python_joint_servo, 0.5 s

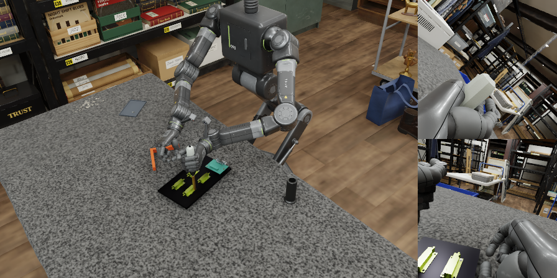R joints 56 -10 -64 49 4 -32 76, 629 200 86, 26 51 -82, 94 5 33, 2, tips 18 35 107, 18 59 108, 7 43 74, -10 40 66, -22 39 59. L joints 44 40 -61 80 131 58 12, 672 307 191, 96 -28 3, -28 -95 -14, 0, tips 34 -65 102, 20 -41 64, 5 -39 65, -10 -35 61, -22 -33 58. Torso joints 294. Base. Camera 1222 1295 1155, -46 -64 -61, -78 62 -5
right.servo_j([0.979, -0.180, -1.109, 0.852, 0.077, -0.563, 1.319])
right.gripper.move(0.002)
right.move_thumb(0.018, 0.035, 0.107)
right.move_index(0.018, 0.059, 0.108)
right.move_middle(0.007, 0.043, 0.074)
right.move_ring(-0.010, 0.040, 0.066)
right.move_little(-0.022, 0.039, 0.059)
left.servo_j([0.775, 0.690, -1.069, 1.403, 2.292, 1.007, 0.210])
left.gripper.move(0.000)
left.move_thumb(0.034, -0.065, 0.102)
left.move_index(0.020, -0.041, 0.064)
left.move_middle(0.005, -0.039, 0.065)
left.move_ring(-0.010, -0.035, 0.061)
left.move_little(-0.022, -0.033, 0.058)
torso.move(0.294)
base.move(0.000, 0.000, 0.000)

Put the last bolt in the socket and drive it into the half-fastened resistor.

right.servo_j([0.976, -0.176, -1.109, 0.862, 0.074, -0.567, 1.321])
right.move_middle(0.007, 0.044, 0.073)
right.move_ring(-0.010, 0.041, 0.066)
right.move_little(-0.021, 0.039, 0.059)
left.servo_j([0.792, 0.724, -1.068, 1.468, 2.333, 1.024, 0.166])
left.move_index(0.021, -0.048, 0.057)
left.move_middle(0.006, -0.047, 0.059)
left.move_ring(-0.011, -0.043, 0.054)
left.move_little(-0.022, -0.039, 0.050)
